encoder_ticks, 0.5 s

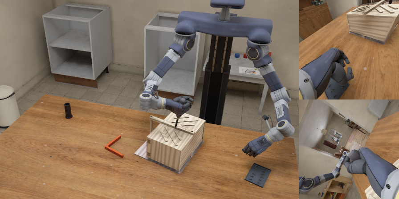R joints 34 52 -50 58 126 -91 16, 498 -77 373, -68 72 10, 70 69 -17, 0, tips 35 63 103, 20 37 68, 5 36 68, -9 33 64, -22 31 61. L joints 64 40 -69 68 80 -78 -47, 460 242 87, -30 -30 -91, -71 70 0, 4, tips 17 -33 106, 18 -61 108, 6 -43 74, -10 -41 66, -21 -39 59. Torso joints 652. Base. Camera 1864 79 1230, -81 -23 -53, -28 96 2
2438,2635,1475,2703,3478,1017,2234,0,35,63,103,20,37,68,5,36,68,-9,33,64,-22,31,61,2771,2500,1268,2818,2958,1157,1519,4,17,-33,106,18,-61,108,6,-43,74,-10,-41,66,-21,-39,59,652,0,0,2048

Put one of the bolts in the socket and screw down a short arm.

2429,2633,1472,2685,3471,1013,2222,0,34,64,102,21,44,59,6,44,59,-10,43,53,-23,41,47,2772,2499,1268,2819,2958,1156,1519,4,17,-33,106,18,-61,108,6,-43,74,-10,-41,66,-21,-39,59,652,0,0,2048
